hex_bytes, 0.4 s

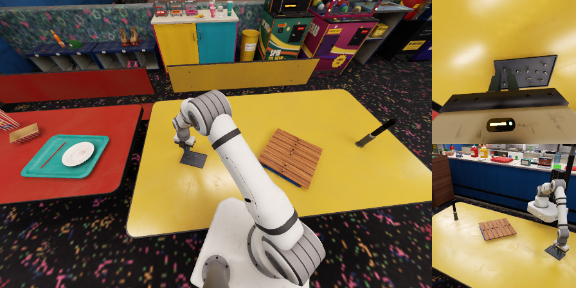R -178 748 477, -3 100 -8, 96 0 -28, 13. Base. Head 22 55. Camera 785, 0 82 57, 100 0 0

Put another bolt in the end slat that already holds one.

81480C8AB800800800E19800800800800800
